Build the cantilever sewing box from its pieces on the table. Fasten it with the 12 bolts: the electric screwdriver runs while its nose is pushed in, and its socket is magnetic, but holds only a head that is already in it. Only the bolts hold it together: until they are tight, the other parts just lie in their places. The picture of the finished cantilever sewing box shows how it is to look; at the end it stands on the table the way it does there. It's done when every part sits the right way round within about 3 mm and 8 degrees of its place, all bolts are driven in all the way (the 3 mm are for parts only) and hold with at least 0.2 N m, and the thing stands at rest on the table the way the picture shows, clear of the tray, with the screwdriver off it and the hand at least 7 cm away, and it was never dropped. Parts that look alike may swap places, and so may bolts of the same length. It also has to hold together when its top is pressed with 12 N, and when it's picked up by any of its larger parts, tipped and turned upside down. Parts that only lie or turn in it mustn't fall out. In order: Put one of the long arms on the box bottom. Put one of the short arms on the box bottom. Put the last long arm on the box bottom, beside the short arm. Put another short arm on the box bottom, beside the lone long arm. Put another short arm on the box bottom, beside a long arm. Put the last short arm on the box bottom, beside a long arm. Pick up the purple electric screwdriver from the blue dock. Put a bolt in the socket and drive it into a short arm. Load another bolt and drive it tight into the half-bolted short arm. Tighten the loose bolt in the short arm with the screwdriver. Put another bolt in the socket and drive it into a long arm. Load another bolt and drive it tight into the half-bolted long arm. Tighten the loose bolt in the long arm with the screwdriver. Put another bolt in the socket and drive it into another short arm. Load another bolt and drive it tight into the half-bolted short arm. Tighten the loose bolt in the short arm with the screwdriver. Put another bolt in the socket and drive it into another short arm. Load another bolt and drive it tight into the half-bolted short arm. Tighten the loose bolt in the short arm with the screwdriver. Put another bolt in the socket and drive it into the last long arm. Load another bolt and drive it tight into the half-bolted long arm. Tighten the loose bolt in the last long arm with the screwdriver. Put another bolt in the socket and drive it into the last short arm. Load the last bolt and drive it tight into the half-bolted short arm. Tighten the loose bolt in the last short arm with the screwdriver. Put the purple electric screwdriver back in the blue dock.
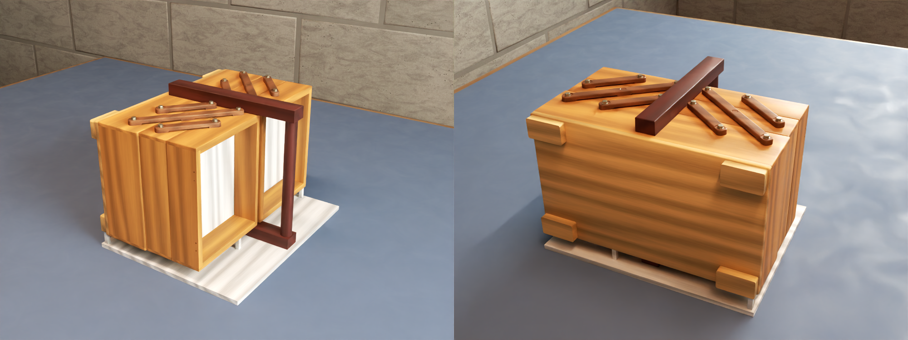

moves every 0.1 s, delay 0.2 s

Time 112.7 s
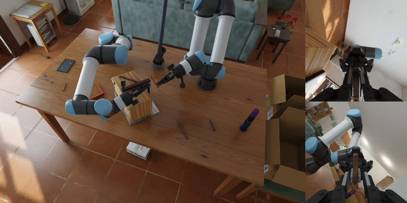C553 R498710434583474549506417445026 L512711435417526451506417445011

R508498505
R506497504
R505498503
R505498503
R504499502
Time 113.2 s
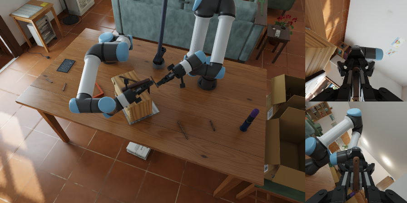C553 R502709437583474549506417445026 L512711435417526451506417445011

R503500501500500500474
R501500501
hold
hold
R500500500 L500500500
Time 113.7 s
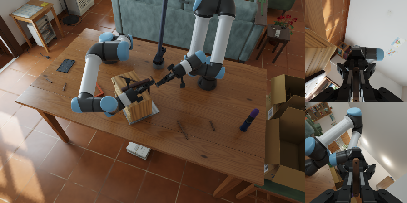C553 R504709438583474549506417445010 L512711436417526451506417445011

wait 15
L500500500500501500515
hold
hold
hold
hold
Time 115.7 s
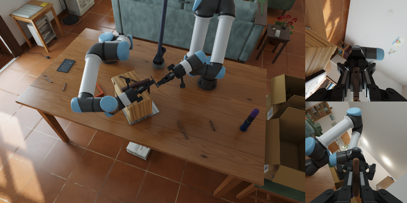C553 R504709438583474549506417445010 L512711436416526452506417445026

hold
L501499500
R499500500 L505499502
R498500499 L510500504
R495502498500500501500 L516504502500501497500
R491504497499500502500 L521509501501502494500
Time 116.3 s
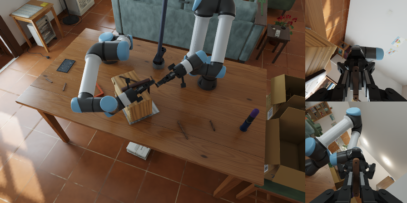C553 R504709438583474549506417445010 L514710436416526452506417445026

R488505497497501506500 L522516498502504490500
R487506498495501510500 L522522495503506487500
R488507500494501513500 L521525492504506485500
R490508502493501516500 L519527490504506483500
R492507503492502517500 L518528489504507482500
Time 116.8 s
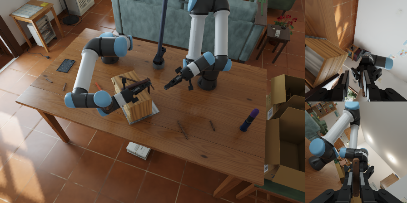C553 R498712436586485549514415449010 L525718435418540459489418443026

R491506503491502518500 L518528489504507482500
R491506504492502518500 L517528488503507482500
R492506505492502518500 L516528486503507482500
R492506506492502518500 L516529486504506483500
R492505506491502518500 L516530487503506483500
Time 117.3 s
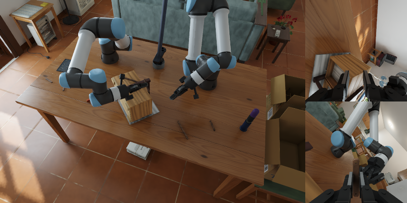C553 R493716438587517547538417459010 L535734428430566472457430443026

R491506506491502518500 L515531486503507483500
R491507505492502518500 L514531486503507483500
R491507505492502518500 L513530486503507483500
R492507506492502517500 L513528487503506483500
R492507507492502517500 L514529487503506483500
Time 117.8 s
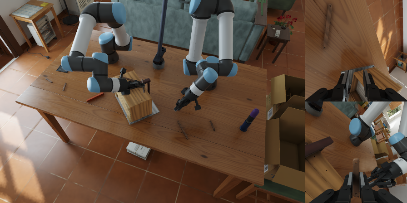C553 R488719441577549540562428469010 L543751420450586485431451447026

R492508507492502517500 L516530487503507483500
R491508507492501518500 L516531488503507483500
R491507507492501518500 L514530490502507483500
R491506507492501517500 L510529492502506484500
R491507506492502517500 L508528493502505486500
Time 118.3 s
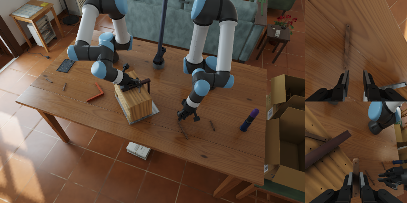C553 R483724444559576529581447475010 L551767414478597496413479456026

R491508505492502517500 L507526495501504489500
R492508505493501517500 L505522496500503493500
R492509505493501517500 L502516498500502496500
R493509505492501517500 L500510499
R493509505492501517500 L499505500
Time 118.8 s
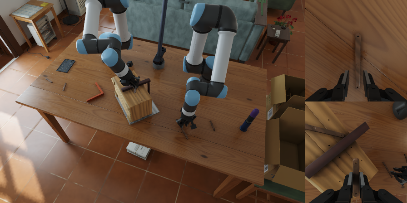C553 R479728447534593515593470478010 L555781411498600500407498463026

R493509505493501517500
R494510505494501515500 L500500500
R496511504495501512500
R498510502497500508500
R499508501498500504500
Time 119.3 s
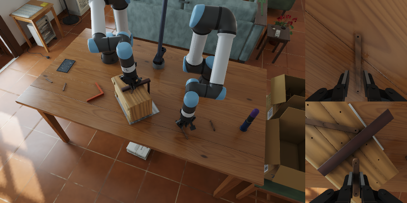C553 R475733449506600502597495477010 L555783410499600500407499463026

R500504500499500502500
hold
R500500500
hold
hold
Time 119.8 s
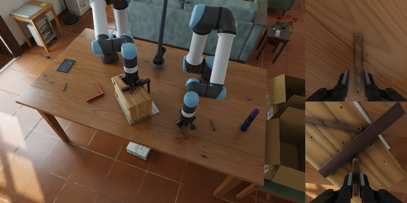C553 R474736450500600500597500477010 L555783410499600500407499463026

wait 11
R500501500
R500502499
R500504498
R500505499
R500505500
R500505500
R500506500
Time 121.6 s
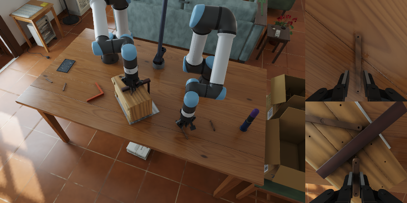C553 R474737449500600500597500477010 L555783410499600500407499463026

R499506500
R499505501
R500505501
R500505500
R500505500
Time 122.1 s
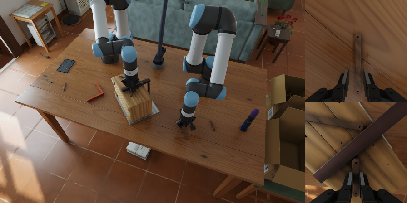C553 R474740449500600500597500477010 L555783410499600500407499463026

R500505500
R500505500
R500505500
R500500500
hold
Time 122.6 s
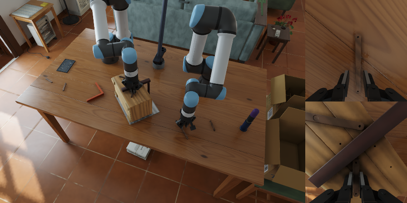C553 R474743449500600500597500477010 L555783410499600500407499463026

hold
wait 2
R500500500500500500514
R500500500500500500509
hold
hold
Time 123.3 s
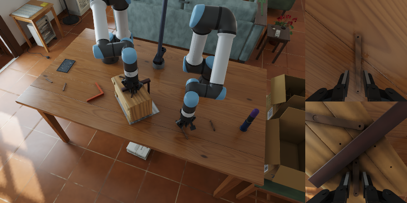C553 R474743449500600500597500477025 L555783410499600500407499463026

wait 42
L500501500
L500502499
L499504499
L499504499
L499505499
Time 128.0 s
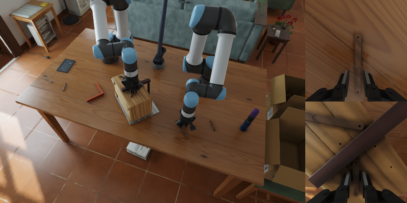C553 R474743449500600500597500477019 L555784410499600500407499463026

L499505499
L500505499
L500505499
L499505499501500499500
L499505498
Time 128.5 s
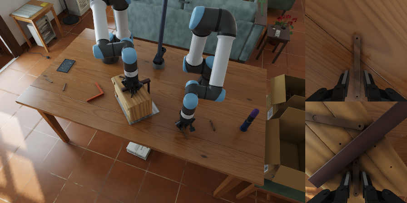C553 R474743449500600500597500477019 L555786410499600500407499463026

L500505499
L500505500
L500505500
L500505500
L500504500
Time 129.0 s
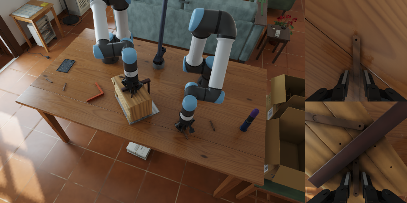C553 R474743449500600500597500477019 L554789409500600501407500463026

L500505500
L500500500
hold
hold
hold
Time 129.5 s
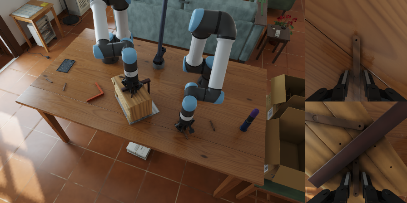C553 R474743449500600500597500477019 L554790409500600501407500463026

hold
L500500500500500500474
hold
hold
hold
hold
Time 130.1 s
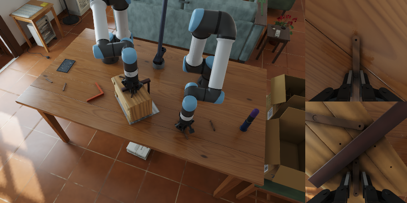C553 R474743449500600500597500477019 L554790409500600501407500463011

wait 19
R500498500 L500499500
R500495501500500500507 L500496499
R500486501 L499488499500501500500
R501475500500499500500 L499478500500502500500
R497466501 L499467500500504500500
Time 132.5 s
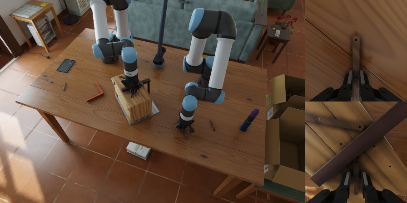C553 R474741450500600500597500477027 L554789409500600501407500464011

R490463503500499500500 L500459499500505500500
R480468507500498500500 L498453500500506500500
R470480512501498500500 L495451502501507500500
R462494516501498500500 L490452505501508500500
R456505519500498500500 L484454508501508500500
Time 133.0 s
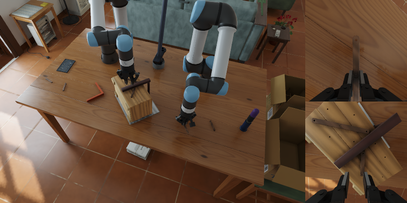C553 R468724452500600499598500480026 L553768409499600500404499472011

R454513519500498501500 L478460512501508499500
R456517516500498501500 L472469515501507499500
R456519515501498501500 L466476517500507500500
R457518516 L461482518500508501500
R457519516500498501500 L458485519501508501500
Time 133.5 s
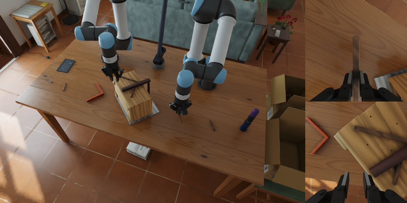C553 R444729462500600499599500484026 L542746415500600500401500486011

R458519516 L458488519501507500500
R456518517500498500500 L456489521500507500500
R456515518500498500500 L457489522500508501500
R456516519500498501500 L457489522501508501500
R456518519500498501500 L456488523501507501500
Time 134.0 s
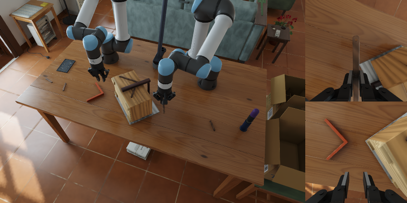C553 R420739471501600500599499487026 L519738427500600500400500501011

R456519519500498501500 L455490522500507501500
R456519518500498501500 L455490522500508501500
R457519517 L458494520500507501500
R456519517500498501500 L462497519500506501500
R454518517 L469502515501505500500
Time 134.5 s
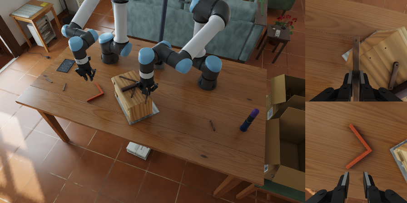C553 R396749481501600500600499491026 L494732439500600500401500516011

R454517517501498501500 L478505510501504500500
R454519517501498501500 L487507506
R454521516500498501500 L493507503500501501500
R455521515500498501500 L498505501
R454521515
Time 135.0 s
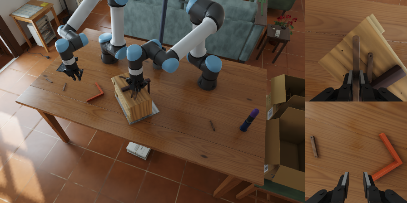C553 R371760491501600500600499495026 L481734445500600501403500523011

R456521515500498502500 L500500500
R457522515
R463523513500498501500
R471524511
R479523508
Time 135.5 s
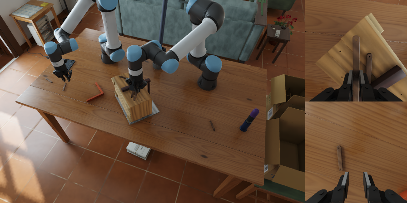C553 R346772500501600500600499498026 L481735446499600501403499523011

R487521504500499501500
R494516501
R498511500
R499506500
hold
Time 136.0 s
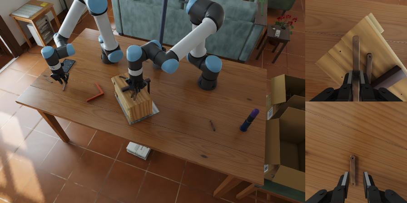C553 R338783503501600500600499500026 L481735446500600501403499523011

hold
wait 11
L501501500
L501503499499500500500
L501504499
L502504499499500500500
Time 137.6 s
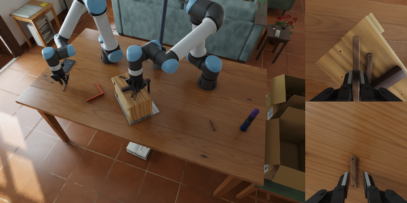C553 R338784503500600500600500500026 L481735446500600501403499523011

L501504499
L500505500
L500506501
L500505501
L500505501
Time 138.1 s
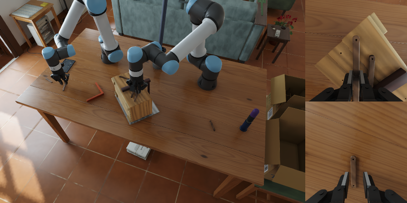C553 R338784503500600500600500500026 L482738445500600500403500523011

L500505501
L499505500
L499506500
L500506500
L500505500
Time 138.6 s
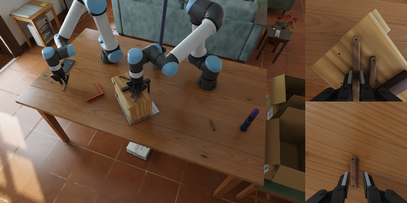C553 R338784503500600500600500500026 L482741445500600500403500523011

L500504500
L500500500
hold
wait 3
L500500500500500500514
L500499500500500500508
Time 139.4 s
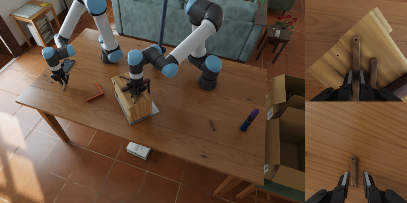C553 R338784503500600500600500500026 L482743445500600500403500523011

hold
hold
hold
hold
hold
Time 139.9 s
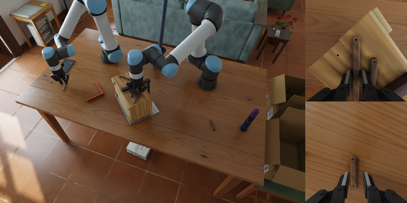C553 R338784503500600500600500500026 L482742445500600500403500523019

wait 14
R499502499
R499503499
R499504499
R499504498
R498504498
R498504498
R499505498
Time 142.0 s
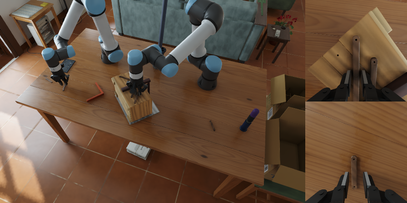C553 R337785502500600500600500500026 L482742445500600500403500523019

R499505499
R499504499
R499504499
R500505499
R500505500
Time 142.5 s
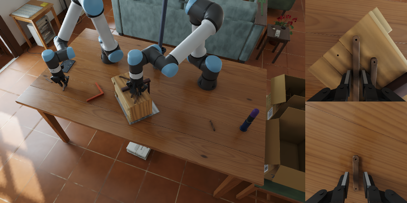C553 R337788501500600500600500500026 L482742445500600500403500523019

R500505500
R500504500
R500504500
R500504500
R500500500
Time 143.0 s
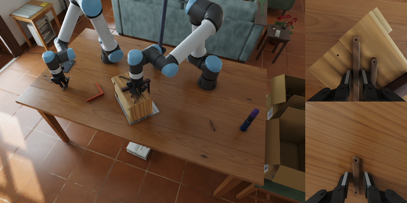C553 R336790501500600500600500500026 L482742445500600500403500523019

hold
hold
hold
hold
R500500500500500500473
hold
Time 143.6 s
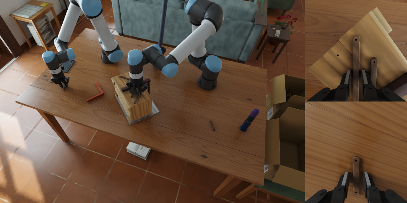C553 R336790501500600500600500500026 L482742445500600500403500523019

hold
hold
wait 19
R500500500
R502497500 L500496500
R504493499500499500500 L500492500500499500507
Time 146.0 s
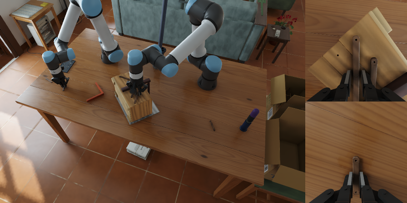C553 R336790501500600500600500500010 L482742445500600500403500523019

R511485497500497500500 L500485500500495500500
R520478496500495500500 L500480499500492500500
R529473492500493500500 L500476499500488500500
R537471488500491499500 L500474499500485500500
R542473488500490499500 L502474499500483500500
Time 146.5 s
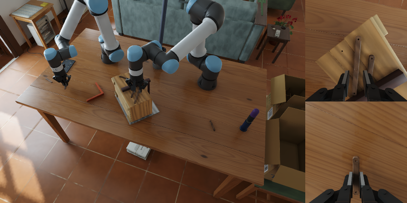C553 R343782500500600499600500506010 L482735445500600500401500514026

R545476490500489499500 L506477498500482500500
R545478489500489499500 L512484497500482500500
R544477488500489499500 L518489497501482500500
R544477488500489499500 L521496495501482500500
R545477488500489499500 L522501494500483500500
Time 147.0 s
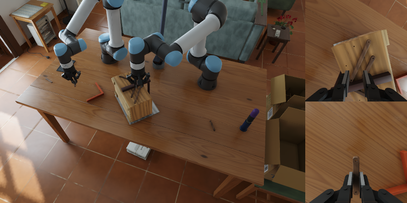C553 R367768493500600499597500526010 L486723444500600499402499480026

R545475489500489499500 L525504493500482500500
R543475491500489499500 L525506494500482500500
R544475490500489499500 L526509495500482500500
R545476488500489499500 L525510495500483499500
R545475487500488499500 L525509495500483499500
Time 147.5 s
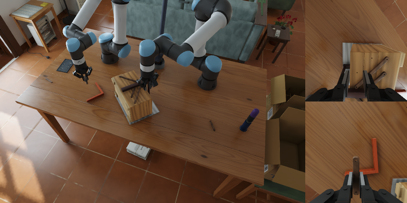C553 R391755487499600499589501545010 L499725441499600500414499448026

R544476488500489499500 L525509495500482500500
R545476488500489499500 L525509495499482500500
R546477488500489499500 L524511495500482500500
R546477489500489499500 L524512495500482500500
R547475490500489498500 L525512495500482500500
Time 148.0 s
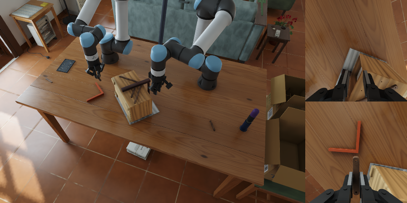C553 R416741481499600499578501563010 L512730438499600500437499423026

R547475490500489498500 L525511494500482499500
R545478489501489499500 L524511493500482499500
R545480487501488499500 L524511494500482500500
R545482486500488499500 L523512495499482500500
R543488489500489499500 L522511495499483500500
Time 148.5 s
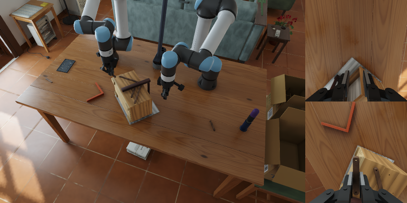C553 R441729475500600500562500578010 L526737435500600500467500405026

R540496491500490499500 L523511494500483499500
R532509492500490499500 L523510494500482499500
R522521493500491499500 L524509495500482500500
R510525496499493499500 L524510495500482500500
R503523498499495499500 L524511494500482500500
